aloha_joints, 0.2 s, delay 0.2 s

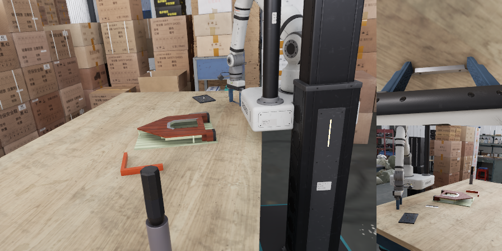R joints -27 43 122 0 15 -87, 446 197 12, 0 0 -100, 92 40 0, 94. Torso joints 503. Base. Camera -1004 390 427, 94 5 -34, 2 -100 -8
[-0.474, 0.744, 2.128, 0.002, 0.268, -1.516, 0.85, 0.503, 0.000, 0.000, 0.000]

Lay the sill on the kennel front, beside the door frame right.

[-0.474, 0.745, 2.126, 0.003, 0.269, -1.516, 0.81, 0.503, 0.000, 0.000, 0.000]
